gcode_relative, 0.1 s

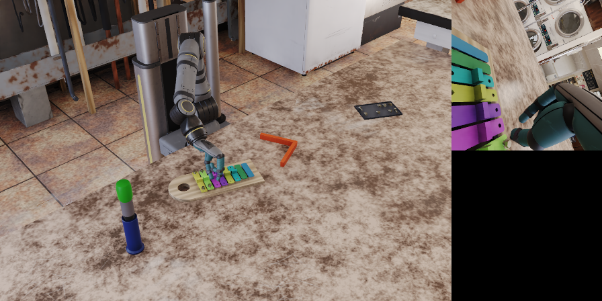R 429 -243 54, 30 -25 -92, 94 23 24, 5, tips 13 27 105, 13 51 106, 5 37 62. Base. Camera 1343 -957 967, -63 52 -58, 66 75 -3

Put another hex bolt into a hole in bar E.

G91 G1 X11.3 Y17.8 Z2.0 A-0.2 B0.5 C1.6 S5.1
